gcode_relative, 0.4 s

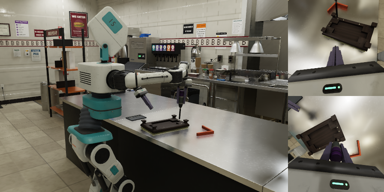R 561 -212 195, -1 6 -100, 76 -65 -5, 33. L 483 33 113, 27 -58 -77, -90 -43 0, 2. Base. Camera -669 -1424 588, 58 79 -20, 80 -60 0

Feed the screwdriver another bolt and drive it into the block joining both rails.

T1 G91 G1 X-9.6 Y49.8 Z11.8 A16.5 B0.1 C12.9 S0.3
T2 G91 G1 X0.0 Y0.0 Z0.0 A0.0 B0.0 C0.0 S0.1
